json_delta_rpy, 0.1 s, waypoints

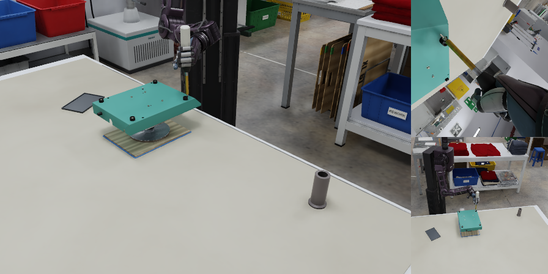R 490 -292 264, 14 -99 -8, 97 15 -19, 0, tips 29 54 86, 17 32 56, 5 30 57, -8 27 53, -18 26 51. Base. Camera 1664 -489 705, -83 22 -51, 25 97 1

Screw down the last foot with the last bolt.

{"arm": {"position": {"x": -2.8, "y": 0.3, "z": -1.0}, "rotation": {"roll": 0.0, "pitch": 0.1, "yaw": 0.7}, "thumb": {"thumb_x": -0.3, "thumb_y": 2.0, "thumb_z": -0.6}, "index": {"index_x": -0.2, "index_y": 6.9, "index_z": -8.0}, "middle": {"middle_x": -0.3, "middle_y": 9.6, "middle_z": -6.1}, "ring": {"ring_x": -1.5, "ring_y": 10.5, "ring_z": -7.9}, "little": {"little_x": -0.4, "little_y": 9.1, "little_z": -12.3}}, "base": {"forward": -0.1, "left": 0.0, "turn_left": 0.0}}
